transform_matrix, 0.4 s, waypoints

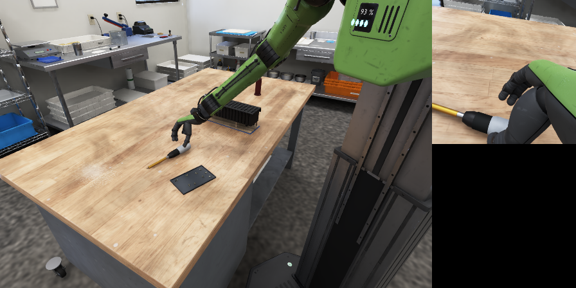R 298 -587 64, 38 14 -91, 33 -94 0, 51, tips 15 14 124, 24 80 125, 6 81 125, -10 40 66. Base. Camera 520 270 606, -35 -77 -54, -91 42 0
matrix: 0.864 0.327 0.383 0.298 0.298 -0.945 0.136 -0.587 0.407 -0.003 -0.914 0.064; gripper: 0.051; thumb: 0.015 0.014 0.124; index: 0.024 0.080 0.125; middle: 0.006 0.081 0.125; ring: -0.010 0.040 0.066
base: 0.000 0.000 0.000

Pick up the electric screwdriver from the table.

matrix: 0.863 0.327 0.384 0.296 0.298 -0.945 0.135 -0.588 0.407 -0.002 -0.913 0.057
